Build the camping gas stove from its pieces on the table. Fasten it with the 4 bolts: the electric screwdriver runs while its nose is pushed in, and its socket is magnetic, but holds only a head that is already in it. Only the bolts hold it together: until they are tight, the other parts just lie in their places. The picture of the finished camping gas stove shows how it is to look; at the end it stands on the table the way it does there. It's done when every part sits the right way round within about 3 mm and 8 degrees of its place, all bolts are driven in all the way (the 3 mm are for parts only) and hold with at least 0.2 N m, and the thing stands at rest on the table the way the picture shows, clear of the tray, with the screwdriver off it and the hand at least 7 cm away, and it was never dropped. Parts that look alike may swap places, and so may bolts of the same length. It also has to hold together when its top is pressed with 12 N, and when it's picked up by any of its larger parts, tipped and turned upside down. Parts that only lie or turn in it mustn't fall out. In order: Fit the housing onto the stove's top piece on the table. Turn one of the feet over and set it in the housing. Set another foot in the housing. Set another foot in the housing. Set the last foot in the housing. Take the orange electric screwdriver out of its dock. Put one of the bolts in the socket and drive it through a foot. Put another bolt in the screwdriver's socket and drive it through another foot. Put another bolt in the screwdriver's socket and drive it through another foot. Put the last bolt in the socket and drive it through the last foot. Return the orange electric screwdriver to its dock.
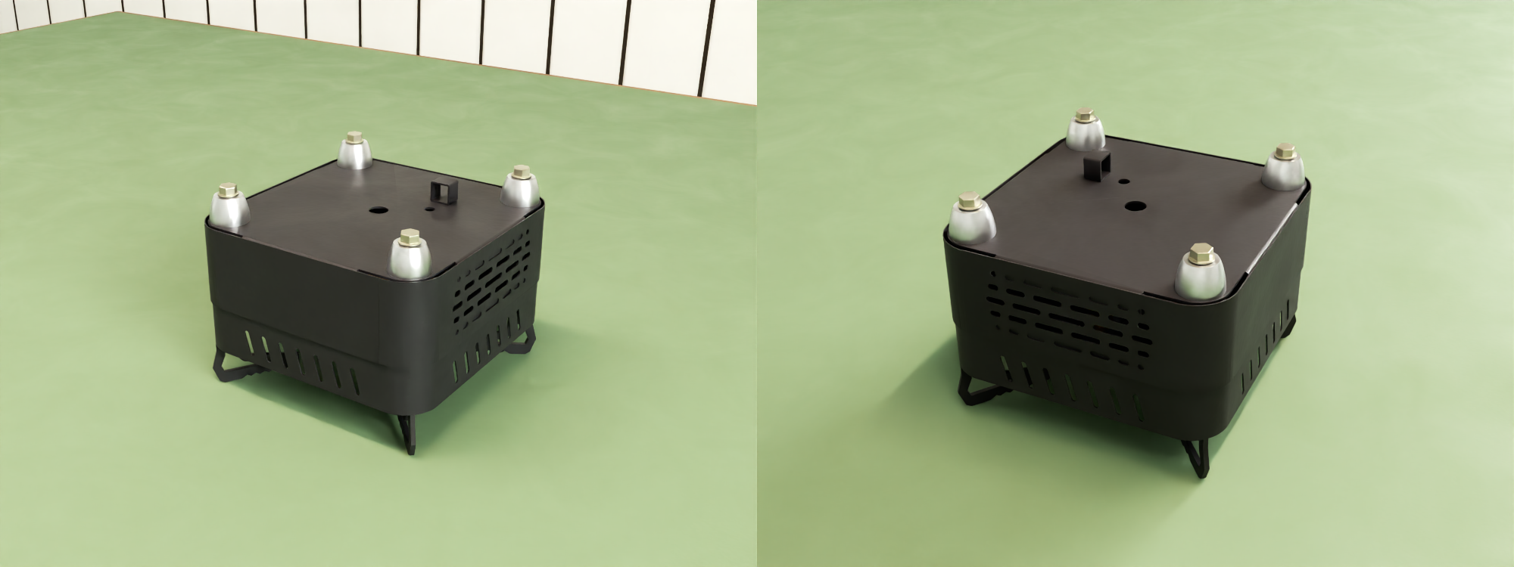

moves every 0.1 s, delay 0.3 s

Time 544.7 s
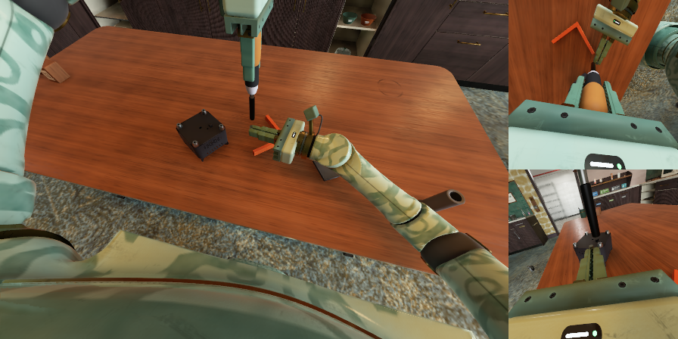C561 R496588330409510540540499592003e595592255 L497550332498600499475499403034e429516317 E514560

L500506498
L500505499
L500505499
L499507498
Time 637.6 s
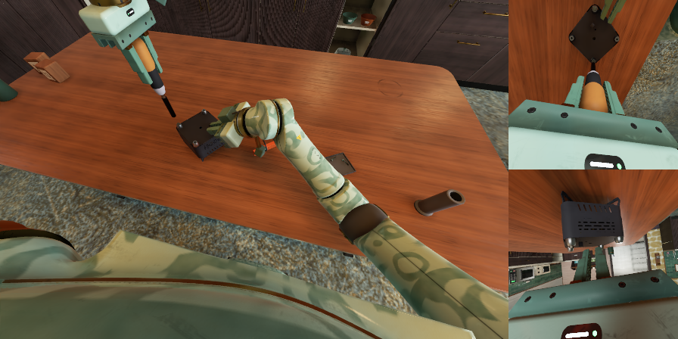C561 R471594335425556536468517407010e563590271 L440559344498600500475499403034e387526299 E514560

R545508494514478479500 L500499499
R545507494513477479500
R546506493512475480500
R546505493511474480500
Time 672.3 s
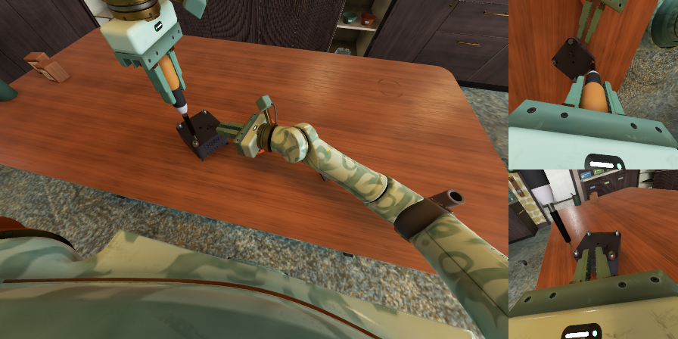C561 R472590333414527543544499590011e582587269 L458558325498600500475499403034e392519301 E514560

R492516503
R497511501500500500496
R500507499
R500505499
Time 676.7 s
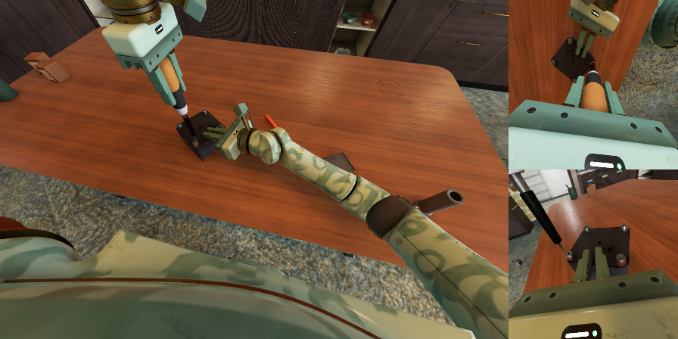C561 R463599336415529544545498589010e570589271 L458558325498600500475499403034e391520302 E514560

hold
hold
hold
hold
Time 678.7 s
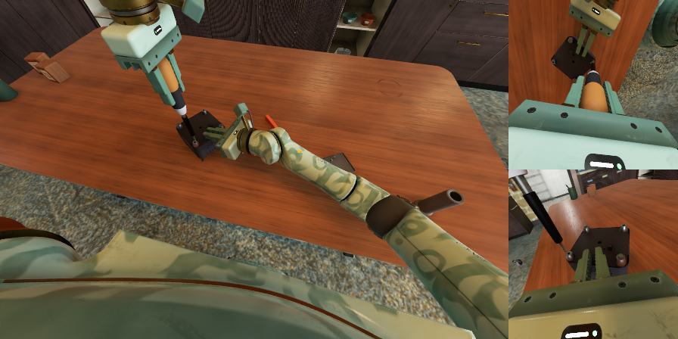C561 R463599336415529544545498589010e570589271 L456559326498600500475499403034e390521301 E514560

L500505500
L500505500
L499505501
L500505501
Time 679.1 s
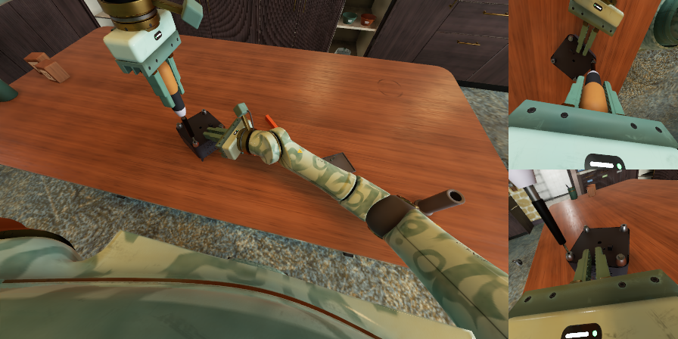C561 R463599336415529544545498589010e570589271 L456561327498600500475499403034e390522301 E514560

L500504501
L500503501
L500502500
L500502500
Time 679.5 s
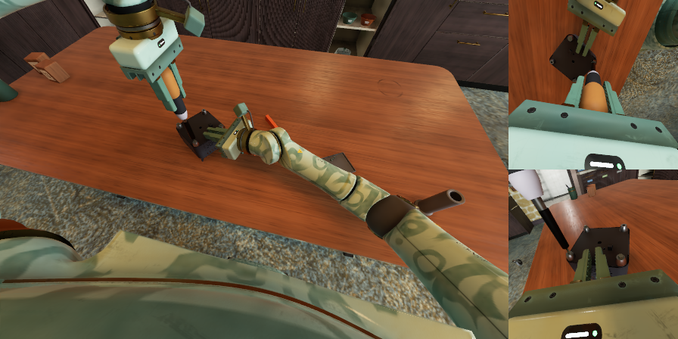C561 R463599336415529544545498589010e570589271 L456564327498600500475499403034e390523301 E514560

L500502500
hold
hold
hold
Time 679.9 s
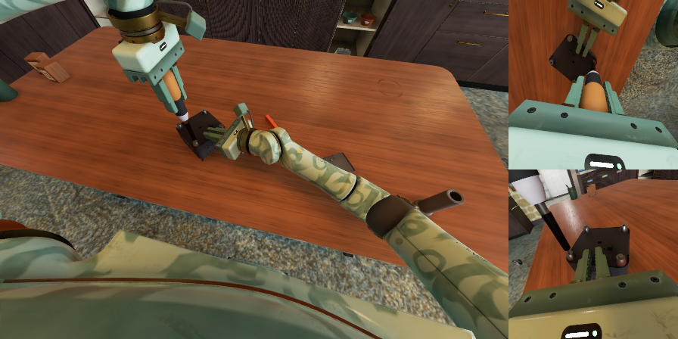C561 R463599336415529544545498589010e570589271 L456565327498600500475499403034e390524301 E514560

hold
hold
hold
hold
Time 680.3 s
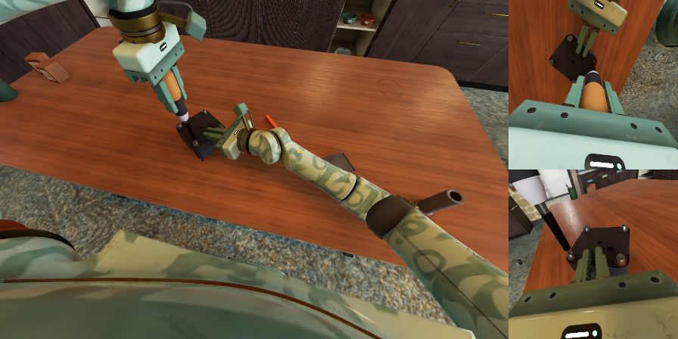C561 R463599336415529544545498589010e570589272 L456565327498600500475499403034e390524301 E514560

L500501501
L500501502
hold
L499502501
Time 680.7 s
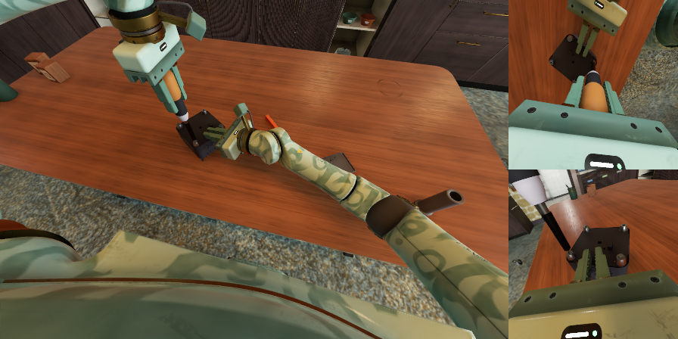C561 R463599336415529544545498589010e570589272 L456565327498600500475499403034e390524301 E514560

L498502499
hold
L500501499
L501501499
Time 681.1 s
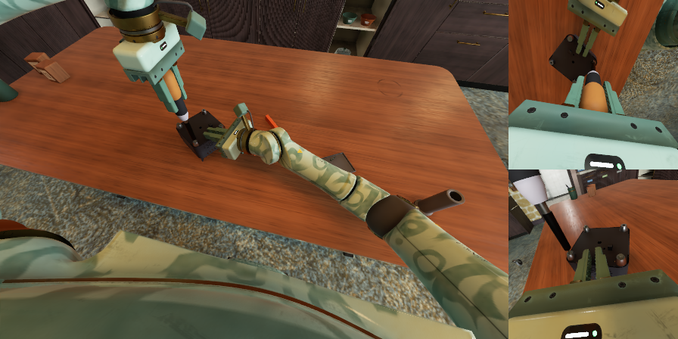C561 R463599336415529544545498589010e570589272 L456565327498600499475499403034e390524301 E514560

L502501499
L502501500
L501501501
hold
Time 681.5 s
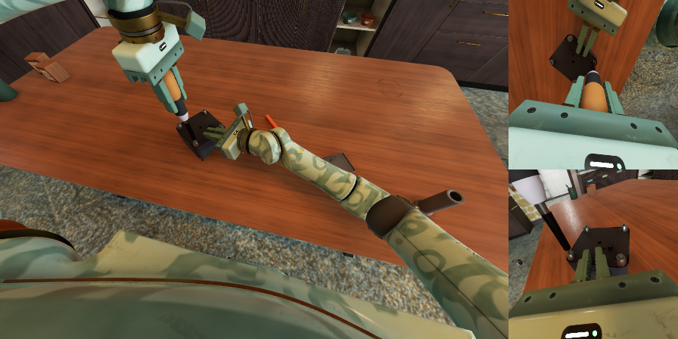C561 R463599336415529544545498589010e570589271 L456565327498600500475500403034e390524301 E514560

L500502501
L499502500
hold
hold
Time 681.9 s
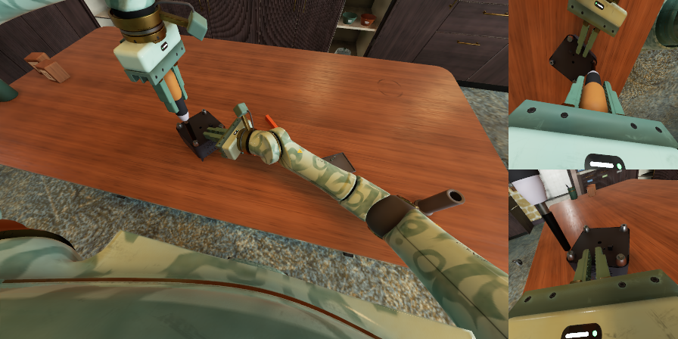C561 R463599336415529544545498589010e570589271 L456565327498600500475499403034e390524302 E514560

hold
hold
hold
hold
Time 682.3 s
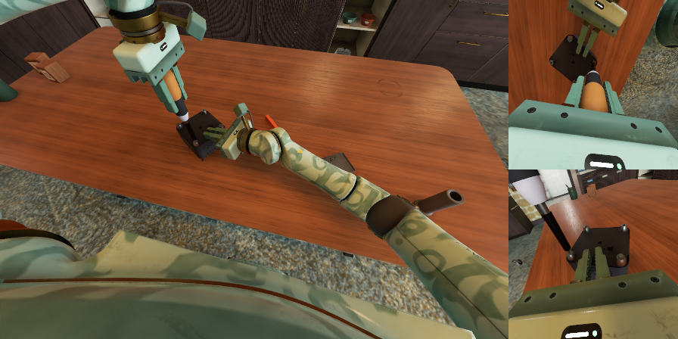C561 R463599336415529544545498589010e570589272 L456565327498600500475499403034e390524301 E514560

hold
L500501501
L500501502
L499501502
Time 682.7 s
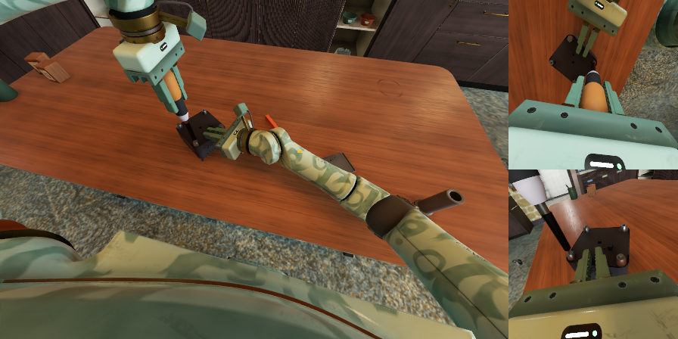C561 R463599336415529544545498589010e570589272 L456565327498600500475499403034e390524301 E514560

L498501501
L498501499
L498501497
L500501497
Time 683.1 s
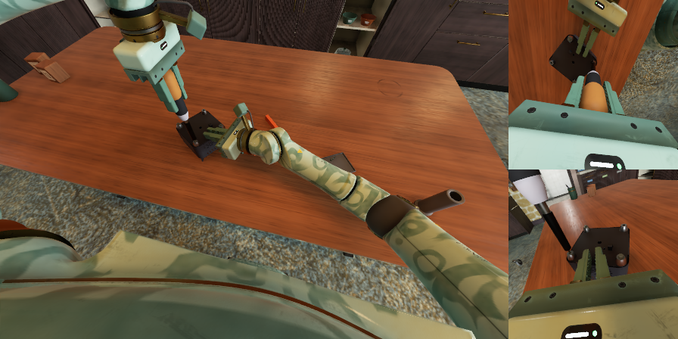C561 R463599336415529544545498589010e570589271 L456565327499600499475499403034e390524301 E514560

L502500498
L502500500
L502499502
L501499502
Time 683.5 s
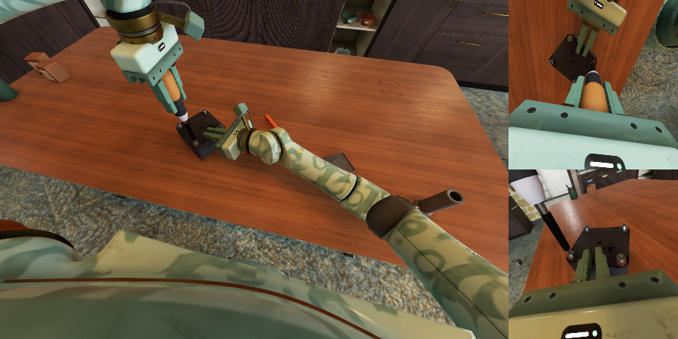C561 R463599336415529544545498589010e570589272 L456565326498600500475500403034e389524301 E514560

L500499502
L499500501
hold
hold
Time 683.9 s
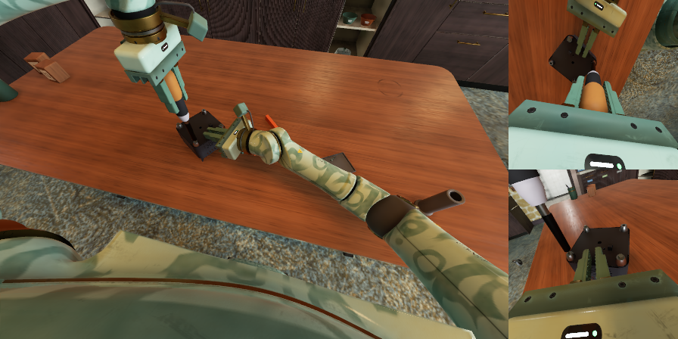C561 R463599336415529544545498589010e570589271 L456565327498600499475499403034e390524301 E514560

L500499499
hold
hold
hold
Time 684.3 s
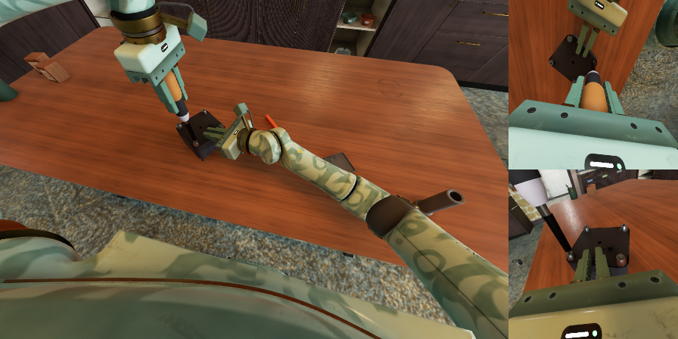C561 R463599336415529544545498589010e570589271 L456565327498600500475499403034e390524301 E514560

hold
hold
L500502500
L500504500
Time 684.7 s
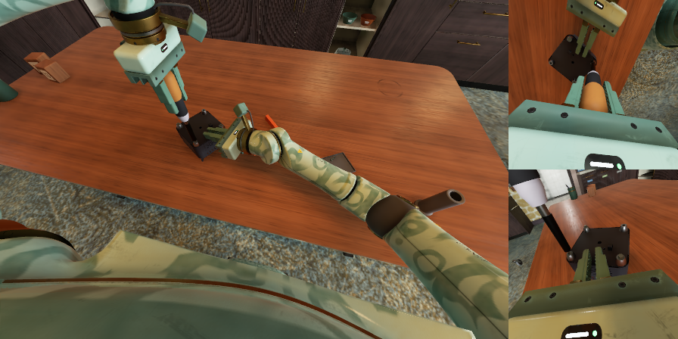C561 R463599336415529544545498589010e570589271 L456565327498600500475499403034e390524301 E514560

L500505500
L500506501
L500504501
hold
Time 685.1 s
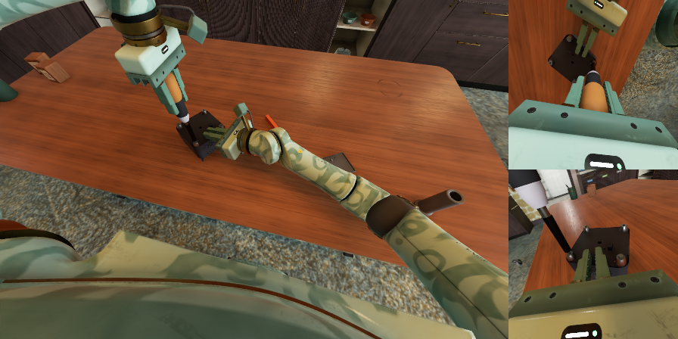C561 R463599336415529544545498589010e570589272 L456566327498600500475499403034e390524301 E514560

L500504501
hold
hold
hold
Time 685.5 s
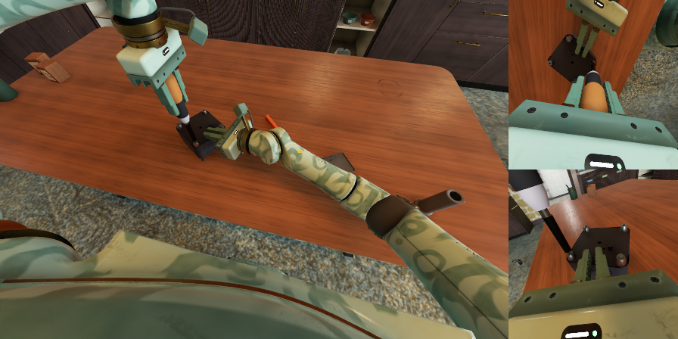C561 R463599336415529544545498589010e570589272 L456566327498600499475499403034e390525302 E514560

L500504501
hold
L500504501
hold
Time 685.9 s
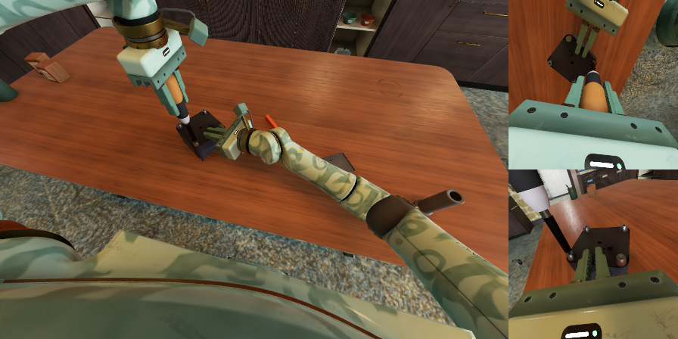C561 R463599336415529544545498589010e570589272 L456567327498600499475499403034e390525302 E514560

L500504501
hold
L500504500
hold
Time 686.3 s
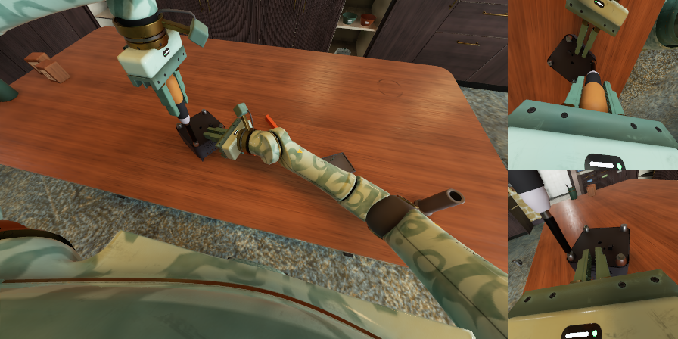C561 R463599336415529544545498589010e570589272 L456567327498600499475499403034e390525302 E514560

L500505501
hold
L500504501
hold
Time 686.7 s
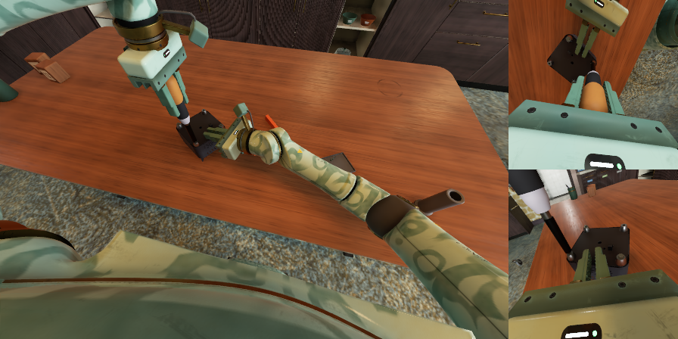C561 R463599336415529544545498589010e570589272 L456567327498600500475499403034e390525302 E514560

hold
L500504501
L500505501
hold
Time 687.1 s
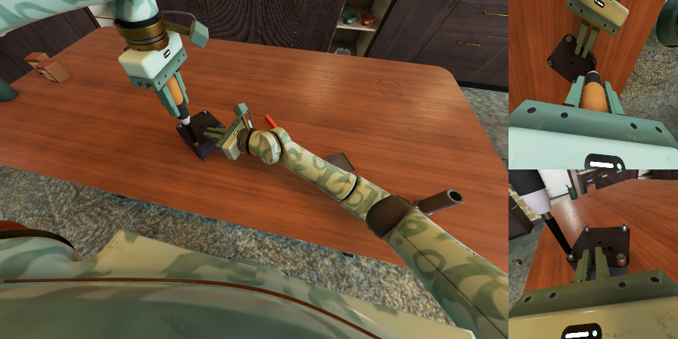C561 R463599336415529544545498589010e570589272 L456567327498600499475499403034e390525302 E514560

hold
hold
hold
hold
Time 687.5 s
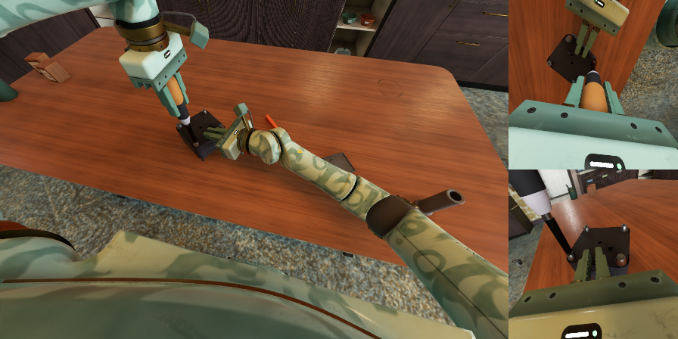C561 R463599336415529544545498589010e570589272 L456568327498600499475499403034e390525302 E514560

L500505500
hold
L500504501
L500504501
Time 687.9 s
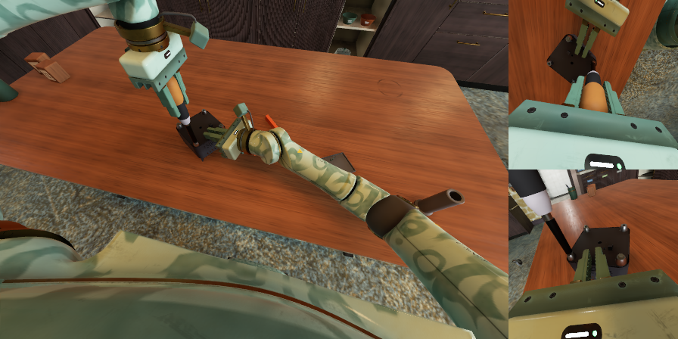C561 R463599336415529544545498589010e570589272 L456568327498600499475499403034e390525302 E514560

hold
L500505501
hold
hold
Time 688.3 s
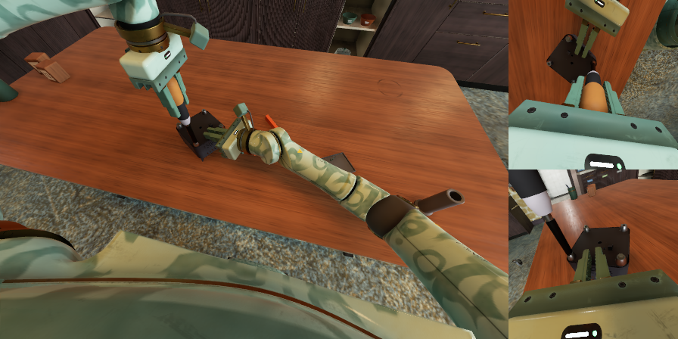C561 R463599336415529544545498589010e570589272 L456568327498600499475499403034e390525302 E514560

hold
hold
hold
L500505500
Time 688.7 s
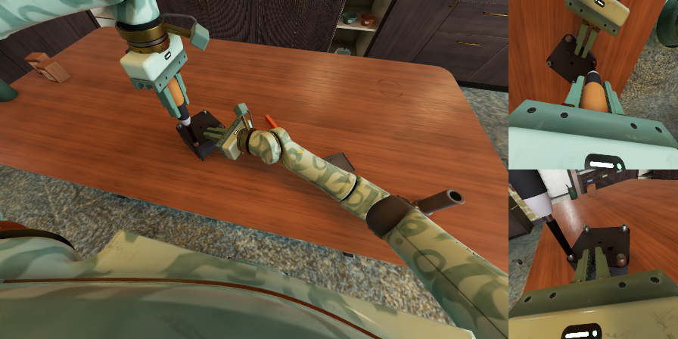C561 R463599336415529544545498589010e570589272 L456568327498600499475499403034e390526302 E514560

hold
hold
L500504501
hold
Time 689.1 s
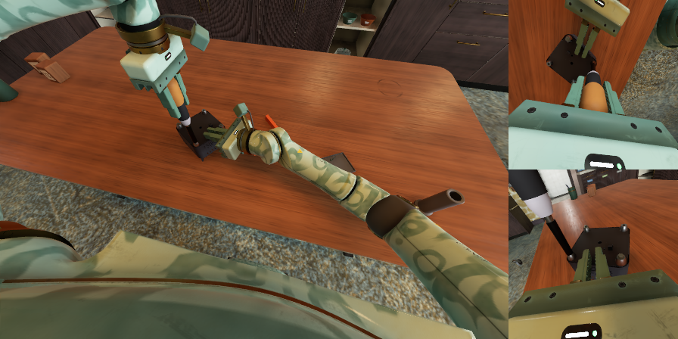C561 R463599336415529544545498589010e570589272 L456568327498600500475499403034e390526302 E514560

hold
L500505501
hold
hold
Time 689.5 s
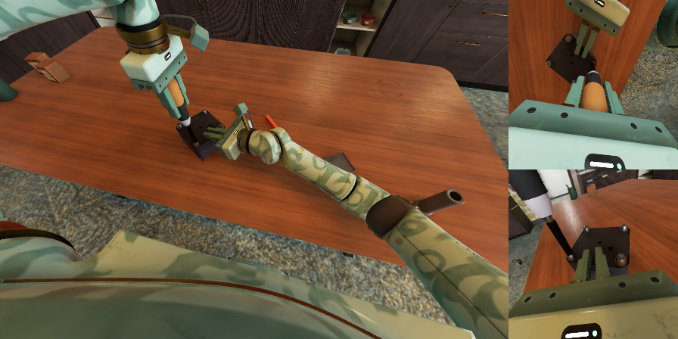C561 R463599336415529544545498589010e570589272 L456568327498600500475499403034e389526302 E514560

hold
hold
hold
hold
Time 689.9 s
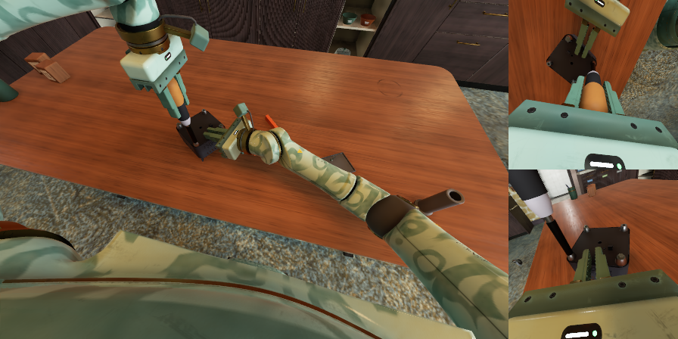C561 R463599336415529544545498589010e570589272 L456568327498600500475499403034e389526302 E514560

hold
hold
hold
hold
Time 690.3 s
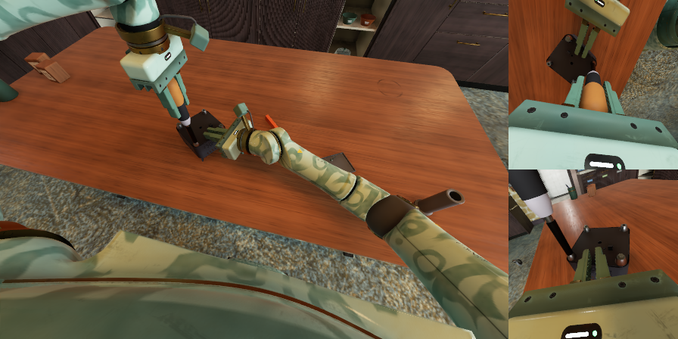C561 R463599336415529544545498589010e570589272 L456568327498600500475499403034e389526302 E514560

hold
hold
hold
hold
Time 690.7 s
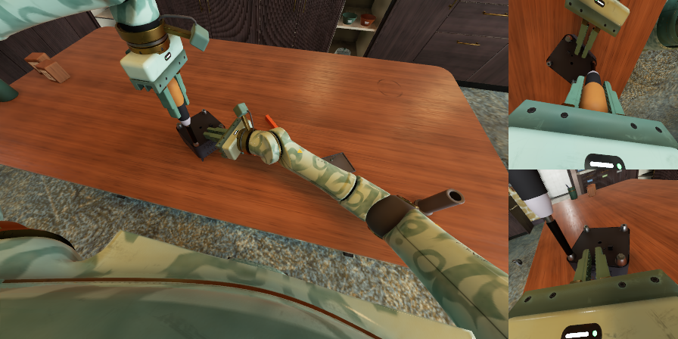C561 R463599336415529544545498589010e570589272 L456568327498600500475499403034e389526302 E514560

hold
hold
hold
hold
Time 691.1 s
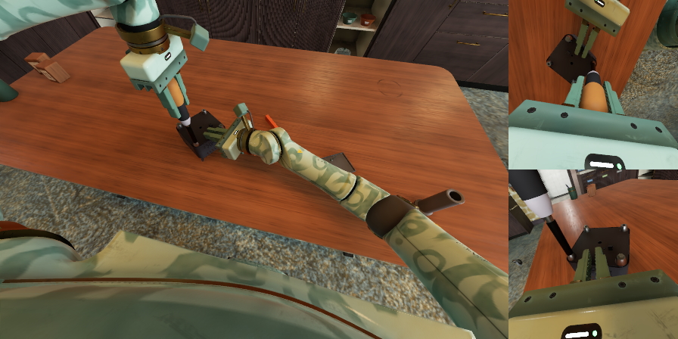C561 R463599336415529544545498589010e570589272 L456568327498600500475499403034e389526302 E514560

hold
hold
hold
hold
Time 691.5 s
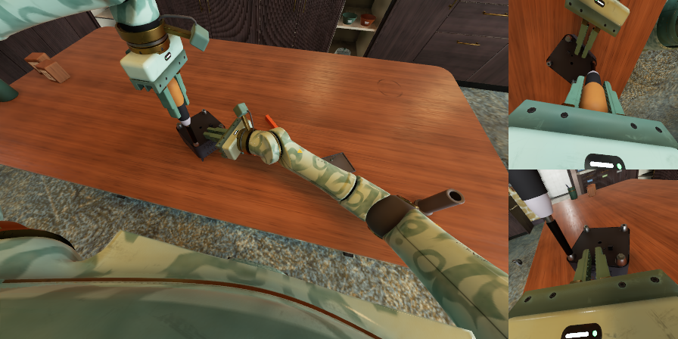C561 R463599336415529544545498589010e570589272 L456568327498600500475499403034e389526302 E514560

hold
hold
hold
hold
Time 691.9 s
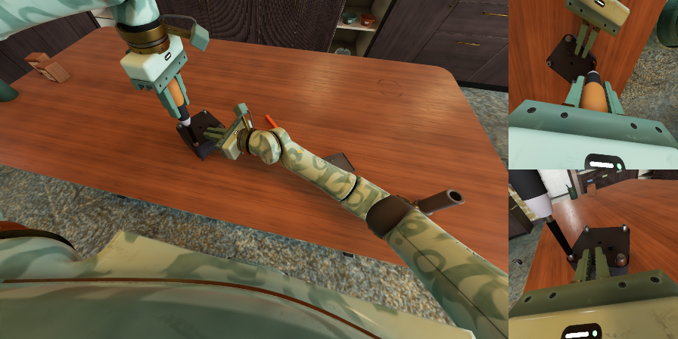C561 R463599336415529544545498589010e570589272 L456568327498600500475499403034e389526302 E514560

hold
hold
hold
hold
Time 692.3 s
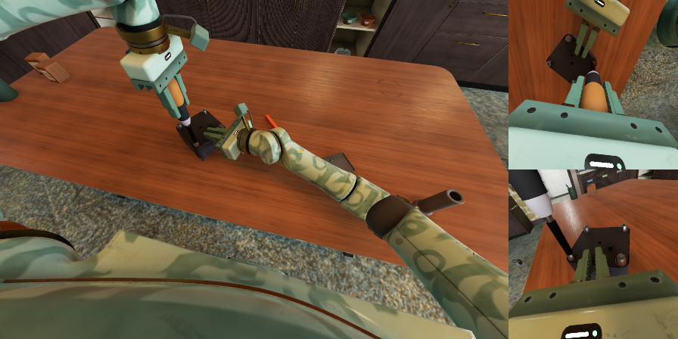C561 R463599336415529544545498589010e570589272 L456568327498600500475499403034e389526302 E514560

hold
hold
hold
hold
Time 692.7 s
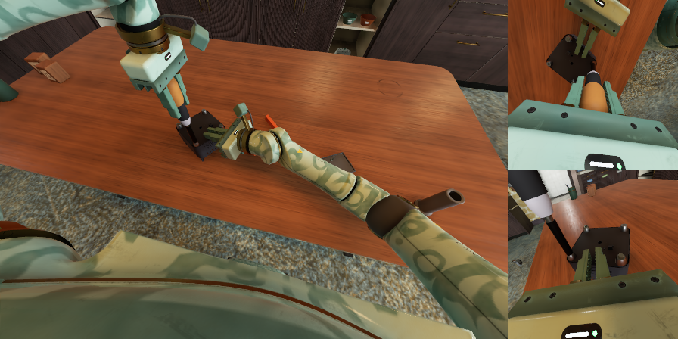C561 R463599336415529544545498589010e570589272 L456568327498600500475499403034e389526302 E514560

hold
hold
hold
hold
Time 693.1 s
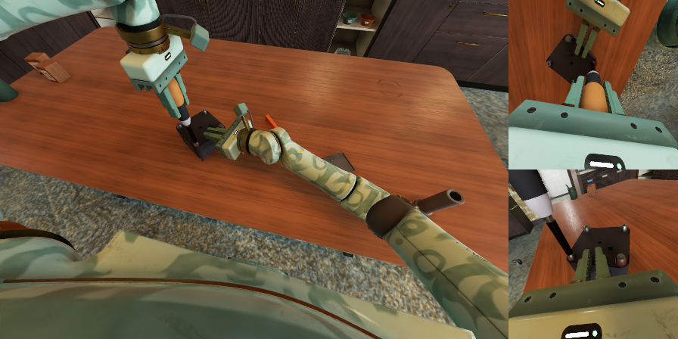C561 R463599336415529544545498589010e570589272 L456568327498600500475499403034e389526302 E514560

hold
hold
hold
hold
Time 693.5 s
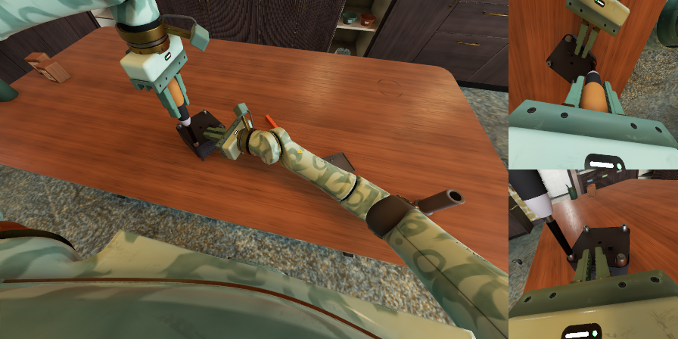C561 R463599336415529544545498589010e570589272 L456568327498600500475499403034e389526302 E514560

hold
hold
hold
hold
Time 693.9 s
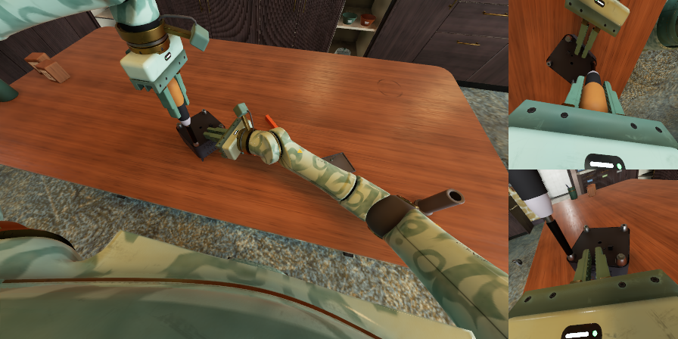C561 R463599336415529544545498589010e570589272 L456568327498600500475499403034e389526302 E514560

hold
hold
hold
hold
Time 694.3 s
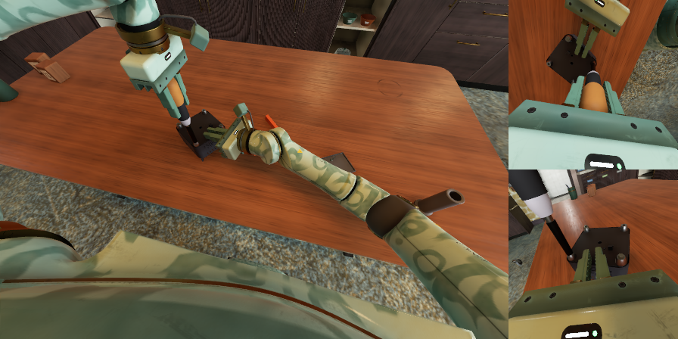C561 R463599336415529544545498589010e570589272 L456568327498600500475499403034e389526302 E514560

hold
hold
hold
hold
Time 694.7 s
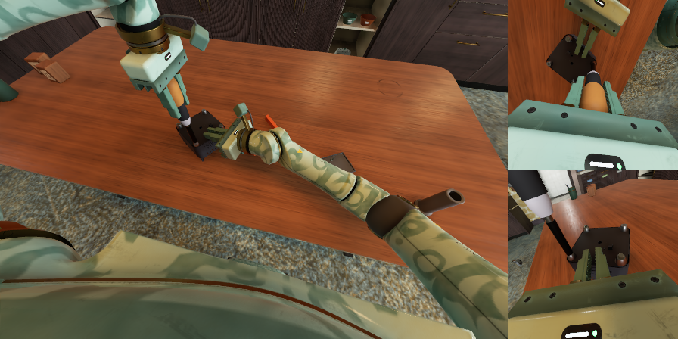C561 R463599336415529544545498589010e570589272 L456568327498600500475499403034e389526302 E514560

hold
hold
hold
hold
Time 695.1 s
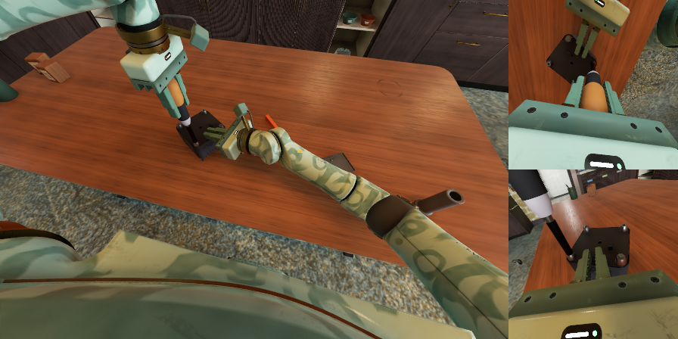C561 R463599336415529544545498589010e570589272 L456568327498600500475499403034e389526302 E514560

hold
hold
hold
hold
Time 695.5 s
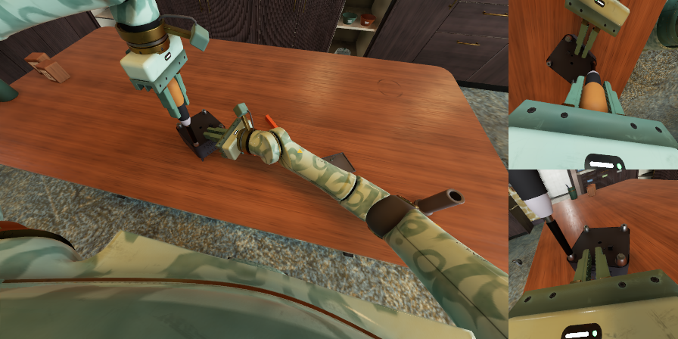C561 R463599336415529544545498589010e570589272 L456568327498600500475499403034e389526302 E514560

hold
hold
hold
hold
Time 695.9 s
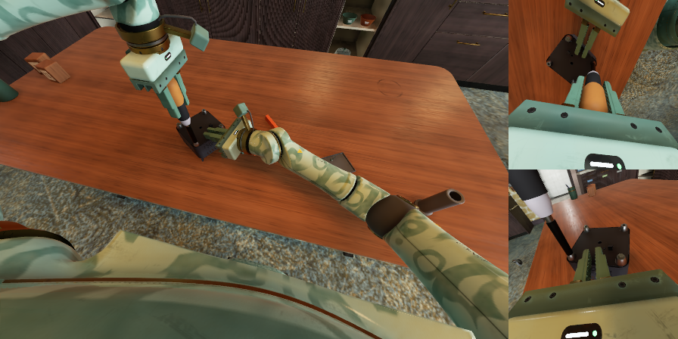C561 R463599336415529544545498589010e570589272 L456568327498600500475499403034e389526302 E514560

hold
hold
hold
hold
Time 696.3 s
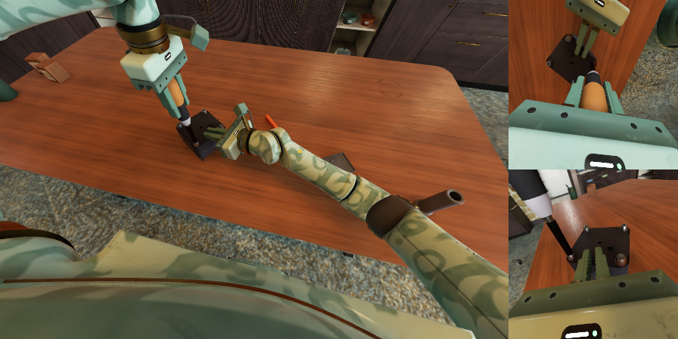C561 R463599336415529544545498589010e570589272 L456568327498600500475499403034e389526302 E514560

hold
hold
L500503501
L500501501
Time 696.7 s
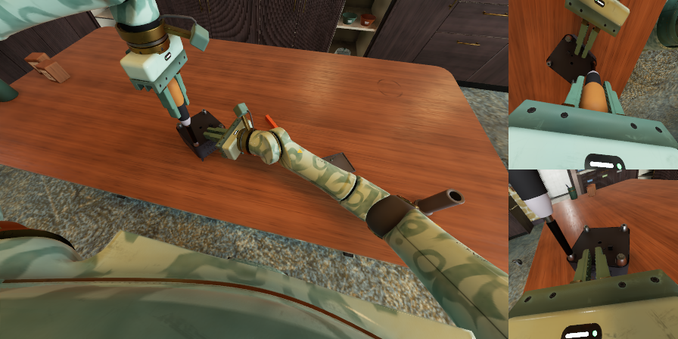C561 R463599336415529544545498589010e570589272 L456568327498600500475499403034e389526302 E514560

L500499501
L500498501
L500497501
L500495501
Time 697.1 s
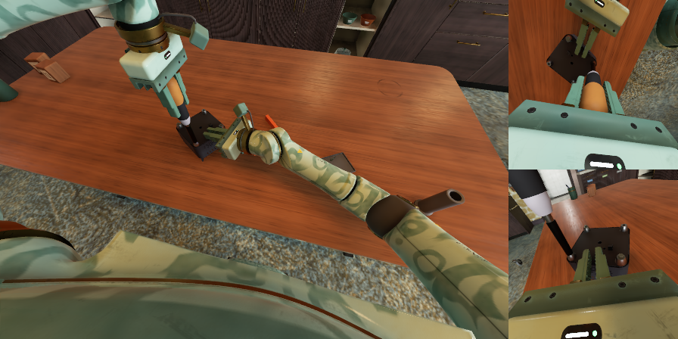C561 R463599336415529544545498589010e570589272 L456568327498600499475499403034e390526302 E514560

L500489500
L500483500
R501504499 L500483500
R501501499 L500485500
